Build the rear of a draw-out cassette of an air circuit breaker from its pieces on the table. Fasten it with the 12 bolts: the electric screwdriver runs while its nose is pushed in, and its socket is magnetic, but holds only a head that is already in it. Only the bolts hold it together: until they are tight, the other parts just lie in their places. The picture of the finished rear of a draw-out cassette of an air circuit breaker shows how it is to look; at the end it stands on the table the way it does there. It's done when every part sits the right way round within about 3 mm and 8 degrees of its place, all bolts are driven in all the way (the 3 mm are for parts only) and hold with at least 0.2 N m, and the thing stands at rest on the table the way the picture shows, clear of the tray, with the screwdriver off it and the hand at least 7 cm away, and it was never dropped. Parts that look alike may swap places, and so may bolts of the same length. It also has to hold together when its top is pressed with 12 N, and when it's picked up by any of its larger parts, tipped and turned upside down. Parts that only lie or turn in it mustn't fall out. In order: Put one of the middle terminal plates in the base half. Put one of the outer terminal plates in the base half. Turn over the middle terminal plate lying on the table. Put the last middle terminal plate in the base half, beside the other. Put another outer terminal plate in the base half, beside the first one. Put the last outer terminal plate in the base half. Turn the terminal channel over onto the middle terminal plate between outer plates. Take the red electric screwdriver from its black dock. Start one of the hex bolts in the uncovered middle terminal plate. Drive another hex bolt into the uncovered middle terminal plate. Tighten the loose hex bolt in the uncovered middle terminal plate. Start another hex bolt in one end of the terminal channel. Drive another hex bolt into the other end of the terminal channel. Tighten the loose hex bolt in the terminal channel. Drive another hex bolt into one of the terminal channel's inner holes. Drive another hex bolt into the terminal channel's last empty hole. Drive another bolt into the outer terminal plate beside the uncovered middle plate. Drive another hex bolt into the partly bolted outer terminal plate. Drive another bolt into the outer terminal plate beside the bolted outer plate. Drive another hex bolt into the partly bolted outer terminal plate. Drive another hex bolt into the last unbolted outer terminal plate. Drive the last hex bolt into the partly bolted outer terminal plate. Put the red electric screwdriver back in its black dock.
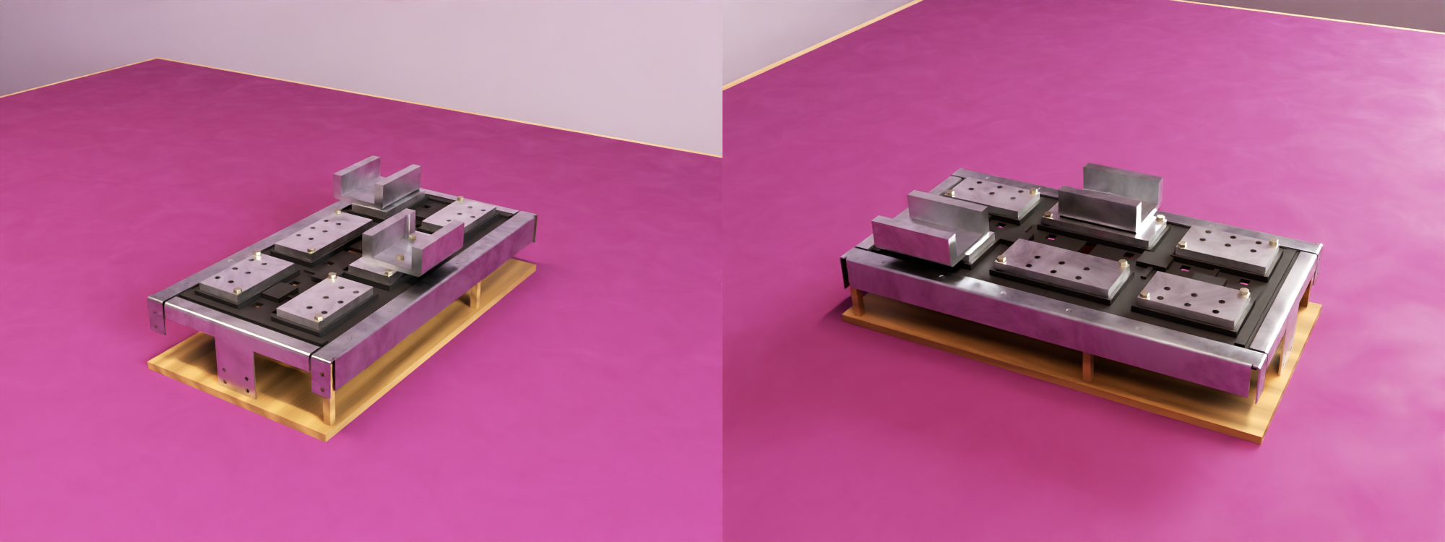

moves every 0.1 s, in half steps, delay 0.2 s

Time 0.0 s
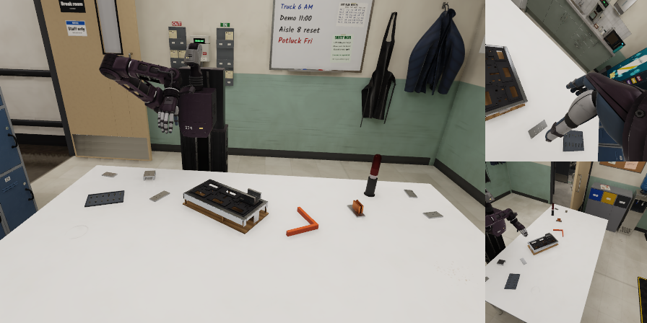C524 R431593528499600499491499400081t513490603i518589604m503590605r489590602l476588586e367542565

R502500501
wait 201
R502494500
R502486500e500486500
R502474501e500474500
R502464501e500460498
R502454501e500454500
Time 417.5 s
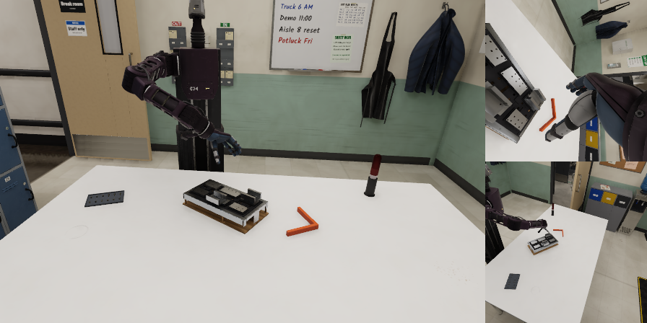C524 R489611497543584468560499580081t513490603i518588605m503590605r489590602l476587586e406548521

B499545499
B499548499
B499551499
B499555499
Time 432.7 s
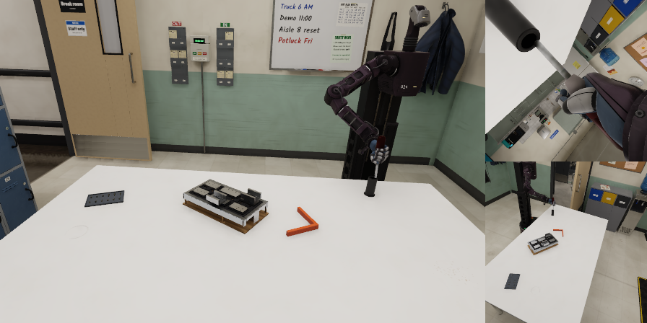C524 R642624528436507423576520439000t529552588i517530565m505531565r492526563l483525562e617576618

R500484502r500508476
Rl498510475
Rt498512492
Ri500508480r499508476
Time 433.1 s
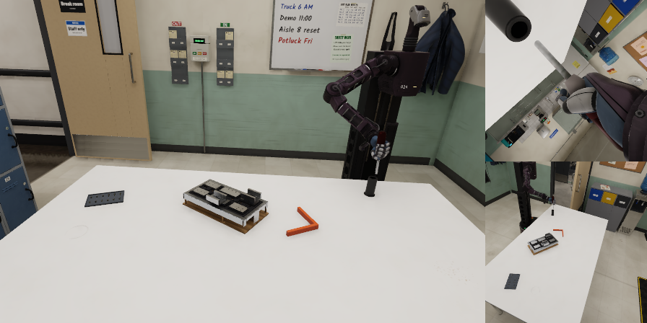C524 R642620528436507423576520438000t529552587i517530564m505530565r493526563l483524561e616573619

Ri500508479
hold
hold
hold
hold
Ri500508478
Rm499505477l497510475
Rm499505478
Rm499505477
hold
Rl498510475
hold
Rm500505478
hold
hold
hold
hold
Rm500505477
Rm500505478
hold
Ri499509478
Rt498511492
hold
Rt498511493m500505477l499510475
Ri500509478
Rm500505478
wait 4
Rm500505477
Ri501509478m500505478
hold
Rt499511494
hold
hold
Rl498510475
hold
hold
Rt498512492r500508476l498510476
hold
hold
Rm499505477l497510476
Rm499505478
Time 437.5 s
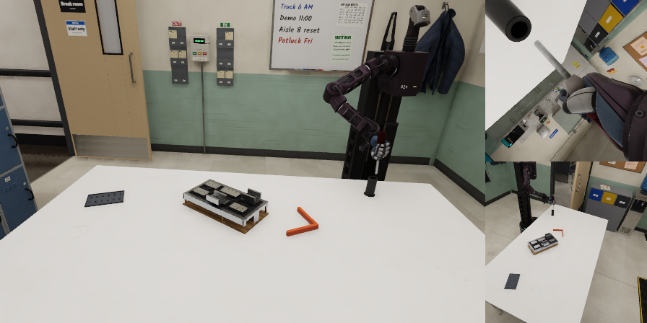C524 R642620528436507423576520438000t529551588i517529564m504530564r493526563l483524561e616573619

hold
Ri500509478
hold
Rm500505477
Rm500505478r499508476l498510476
hold
Rt498512492
hold
Rm500505477
Rm500505478
hold
hold
hold
Rm500505477l497510476
Rm500505478
hold
hold
hold
Rm500505477
Rl498510476
hold
hold
hold
hold
hold
hold
Rm499505478
hold
Rl497510476
hold
hold
hold
hold
Rm500505478
Rt498511493l498510476
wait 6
R502494501
R502488501
R500480500
R500472500
R502472501r500508476
R502476501l497510476
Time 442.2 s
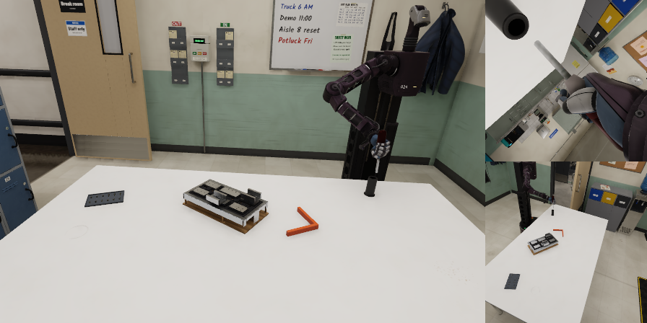C524 R642619528436507423576520438000t529552588i516529564m504530564r492525563l483524561e615572619

R502484500
hold
hold
hold
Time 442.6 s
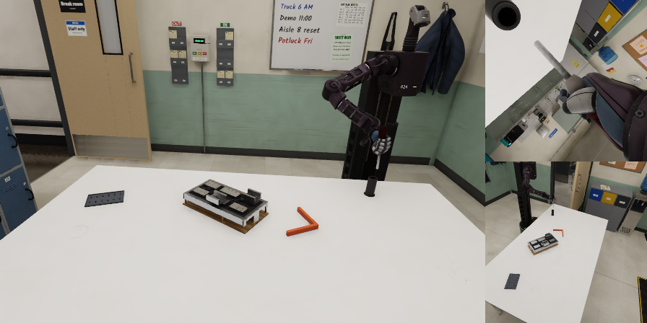C524 R642614528436507423576520438000t529552588i516529564m504530564r493525563l483524561e614570619

hold
Rl498510476
hold
Rt499511493 B500499500
B500496501
R500498502501500498500r499508476 B499493501
R500498502 B498490501
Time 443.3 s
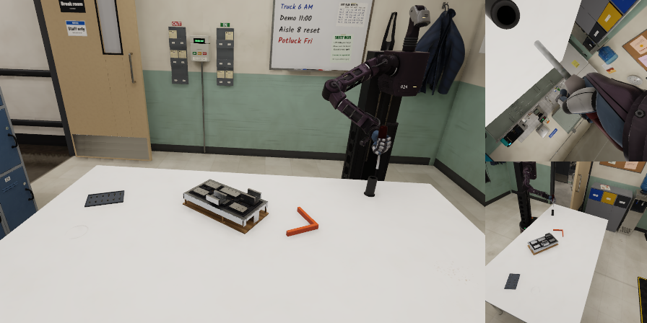C524 R641614528436507423576520438000t529552588i516529564m504530564r493525563l483524561e614570619

B498487502
B498484503
Rm500505478 B498481503
B498478503
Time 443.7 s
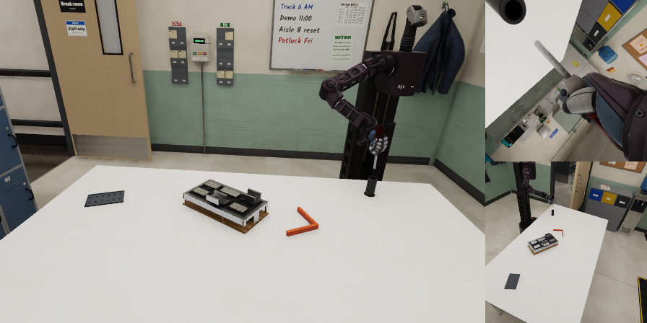C524 R637614528437508423577520439000t530552588i516529564m504530564r492525563l483524561e610570619

Rl497510476 B497475504
B497473504
B496470505
B496467505
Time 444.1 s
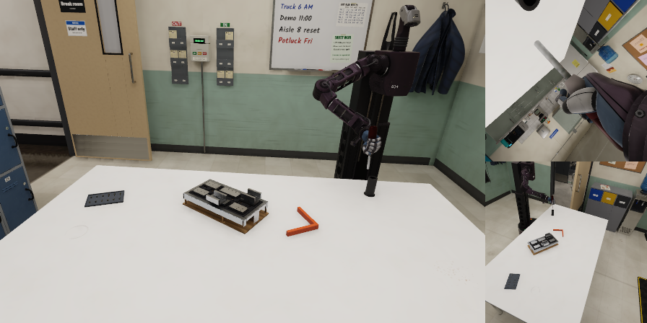C524 R629614526438508422577520440000t530552588i516529564m505530564r492525563l483524561e602570618

B496464505
B496462505
Rl498510476 B495460506
B495457507
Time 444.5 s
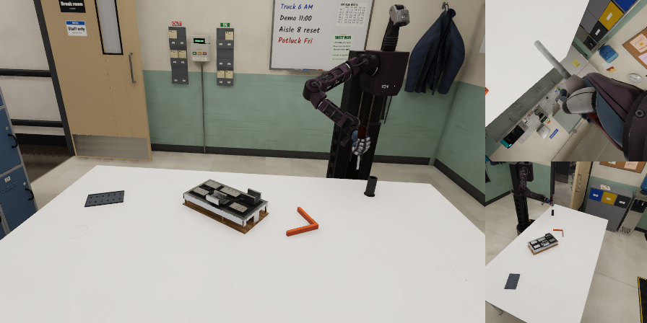C524 R617614525439508421578520441000t530552588i516529564m505530564r492525563l483524561e588570616

B495454507
B495453507
B494451508
B494448508
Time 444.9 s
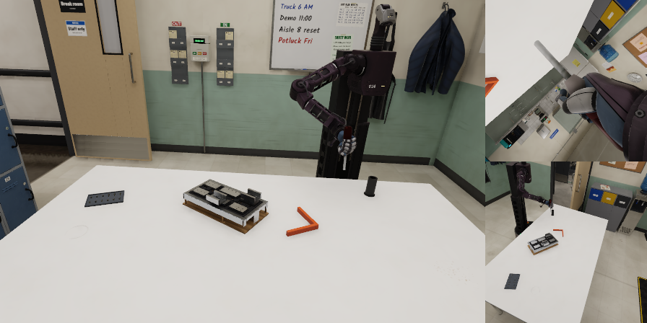C524 R601614522440508420579519442000t530552588i516529564m505530564r492525563l483524561e571570612

B494446508
B494444508
B494443509
B494442509
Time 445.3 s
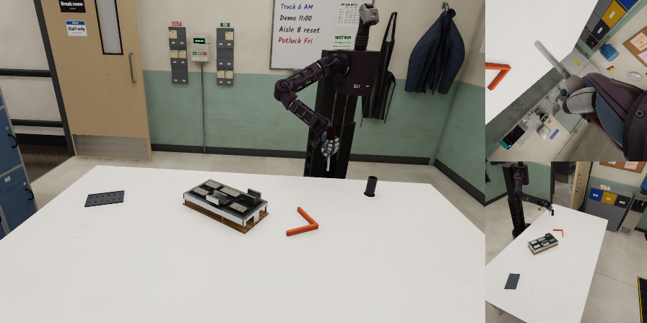C524 R583614519442508419581520444000t530552588i516529564m505530564r492525563l483524561e551570608

B493440509
B493440509
Rl497510476 B493437510
B493436510
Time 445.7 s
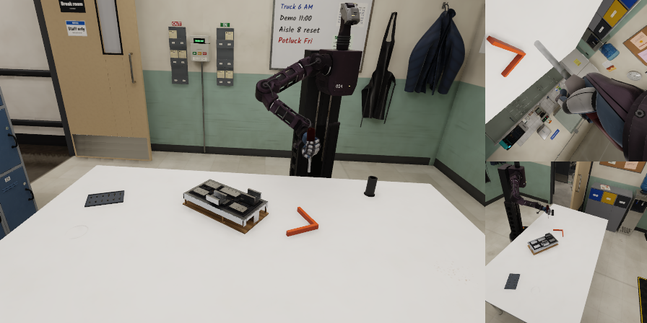C524 R562614514444508417582520446000t530552588i516529564m505530564r492525563l483524561e528570603

B493436510
B493436510
B492434510
B492434510
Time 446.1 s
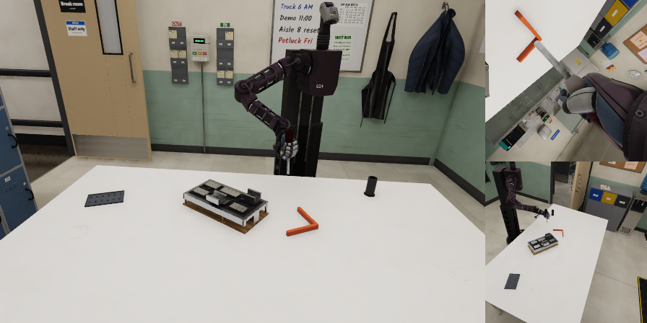C524 R539614509447508416584519449000t530552588i516529564m505530564r492525563l483524561e503570597

Rl498510476 B492433510
B493433510
Rt499510493 B493433510
B493433510
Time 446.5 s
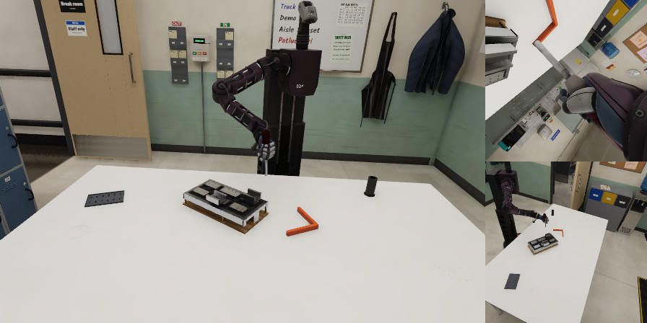C524 R516614503449508414585519451000t530552588i516529564m505530564r492525563l483524561e478570590

B492434510
Rt499510494 B493434510
B493435510
B493435510
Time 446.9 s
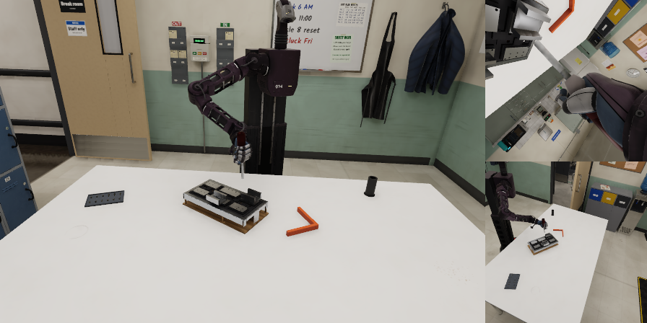C524 R493614496452508413587520454000t530552587i516529564m505530564r492525563l483524561e452570581

B492436510
B493436510
B493437510
B493438509
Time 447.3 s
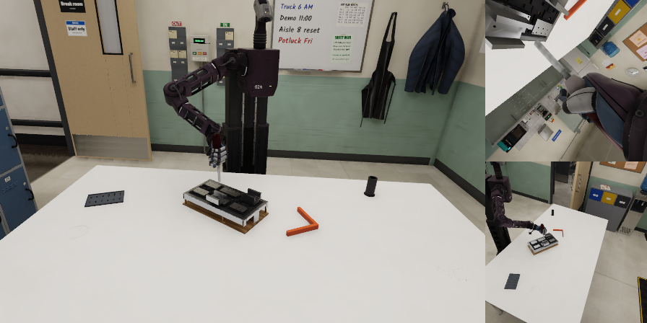C524 R471614488454508411588520457000t530552587i516529564m505530564r492525562l483524561e427570573

Rl497510476 B493440509
B493441509
B494443509
B494445508
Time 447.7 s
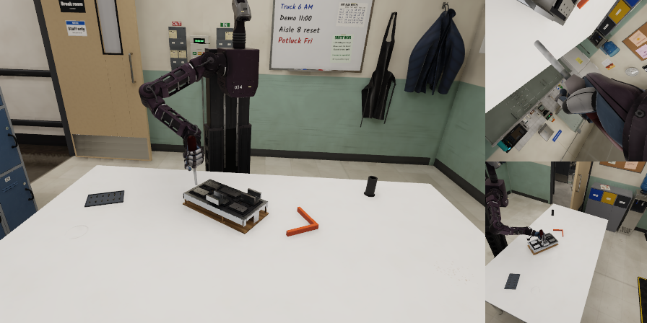C524 R450614481457508410589520459000t530552587i516529564m505530564r492525562l483524561e403570564

B494447508
B494449508
Rl498510476 B494450508
B495452507
